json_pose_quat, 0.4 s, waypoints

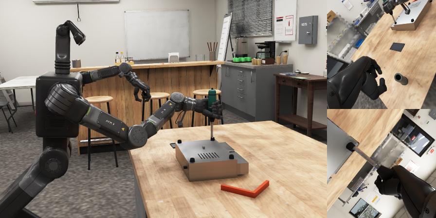R 726 -59 971, 63 -77 -12, 75 64 -16, 0, tips 37 64 102, 19 34 73, 6 33 73, -9 28 69, -21 27 68. L 419 434 964, 0 -1 -100, -87 49 0, 4, tips 17 -33 107, 18 -61 108, 6 -43 74, -10 -40 66, -21 -39 59. Base. Camera 179 -1571 1303, 17 97 -19, 98 -18 -4
{"right": {"position": [0.726, -0.059, 0.971], "rotation": [0.575, 0.265, 0.699, -0.332], "gripper": 0.000, "thumb": [0.037, 0.064, 0.102], "index": [0.019, 0.034, 0.073], "middle": [0.006, 0.033, 0.073], "ring": [-0.009, 0.028, 0.069], "little": [-0.021, 0.027, 0.068]}, "left": {"position": [0.419, 0.434, 0.964], "rotation": [0.001, 0.504, -0.864, 0.003], "gripper": 0.004, "thumb": [0.017, -0.033, 0.107], "index": [0.018, -0.061, 0.108], "middle": [0.006, -0.043, 0.074], "ring": [-0.010, -0.040, 0.066], "little": [-0.021, -0.039, 0.059]}, "base": [0.000, 0.000, 0.000]}

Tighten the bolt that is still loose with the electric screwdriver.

{"right": {"position": [0.726, -0.060, 0.965], "rotation": [0.576, 0.257, 0.698, -0.340], "thumb": [0.034, 0.066, 0.102], "index": [0.022, 0.044, 0.054], "middle": [0.006, 0.045, 0.056], "ring": [-0.011, 0.044, 0.054], "little": [-0.023, 0.041, 0.046]}, "left": {"index": [0.018, -0.060, 0.108], "middle": [0.006, -0.044, 0.073], "little": [-0.021, -0.040, 0.059]}}
